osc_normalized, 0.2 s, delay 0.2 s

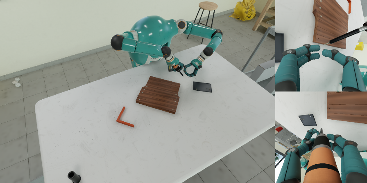R 445 -17 214, 2 57 -82, -69 -59 -42, 26, tips 0 -22 145, 12 23 146, -12 19 146. L 447 82 109, 1 -69 -72, -56 -61 57, 4, tips 0 11 130, 12 -10 131, -12 -10 131. Base. Camera 1151 -687 1065, -58 27 -77, 44 90 -1

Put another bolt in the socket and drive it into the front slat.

[0.080, 0.034, -0.055, -0.340, 0.004, 0.016, 0.84, 0.000, 0.000, 0.000, 0.000, 0.000, 0.000, 0.000, 0.000, 0.000, 0.185, 0.097, -0.155, 0.320, 0.168, 0.328, 0.93, 0.000, 0.000, 0.000, 0.000, 0.000, 0.000, 0.000, 0.000, 0.000, 0.000, 0.000, 0.000]
